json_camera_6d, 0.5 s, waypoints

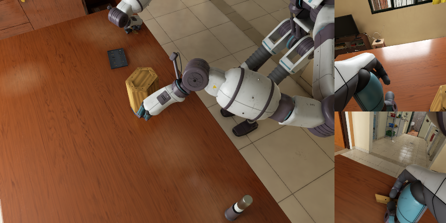R -217 -514 1549, -18 28 94, 83 -48 30, 2, tips 24 42 133, 27 73 135, 9 56 78. L -61 -5 919, -23 29 93, 76 -54 35, 9, tips 24 -37 133, 26 -80 135, 9 -54 92. Base. Camera 1008, 1 -55 -83
{"right": {"position": [-0.217, -0.514, 1.549], "rotation": [-0.533, -0.834, 0.143, 0.827, -0.477, 0.298], "gripper": 0.002, "thumb": [0.024, 0.042, 0.133], "index": [0.027, 0.073, 0.135], "middle": [0.009, 0.056, 0.078]}, "left": {"position": [-0.061, -0.005, 0.919], "rotation": [-0.607, -0.789, 0.095, 0.761, -0.544, 0.353], "gripper": 0.009, "thumb": [0.024, -0.037, 0.133], "index": [0.026, -0.080, 0.135], "middle": [0.009, -0.054, 0.092]}, "base": [0.000, 0.000, 0.000]}

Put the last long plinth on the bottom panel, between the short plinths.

{"right": {"position": [-0.213, -0.529, 1.477], "rotation": [-0.097, -0.995, -0.035, 0.915, -0.103, 0.391], "gripper": 0.000, "thumb": [0.024, 0.046, 0.131], "index": [0.028, 0.068, 0.133], "middle": [0.009, 0.055, 0.079]}, "left": {"position": [-0.061, -0.005, 0.919], "rotation": [-0.607, -0.789, 0.095, 0.761, -0.544, 0.353], "gripper": 0.009, "thumb": [0.024, -0.037, 0.133], "index": [0.026, -0.079, 0.135], "middle": [0.009, -0.054, 0.093]}, "base": [0.000, 0.000, 0.000]}
